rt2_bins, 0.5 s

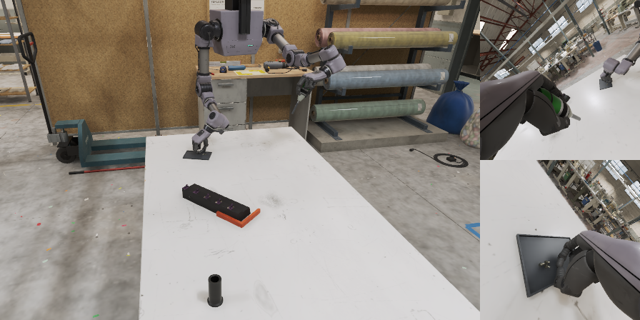R 340 -397 1, -9 -5 -99, 16 -99 4, 0, tips 15 40 108, 21 51 110, 5 44 69, -11 41 61, -27 38 56. L 647 49 379, -5 -38 -92, 8 92 -38, 28, tips 14 -25 124, 22 -68 125, 5 -68 125, -12 -43 56, -28 -40 51. Base. Camera 1965 -1000 831, -79 42 -45, 46 89 2

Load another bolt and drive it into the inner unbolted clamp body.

0 128 127 139 128 128 128 254 128 129 128 128 127 127 128 128 127 128 129 127 128 128 127 128 128 128 128 128 128 222 128 128 128 128 128 128 128 128 128 128 128 128 128 128 128 128 128 128
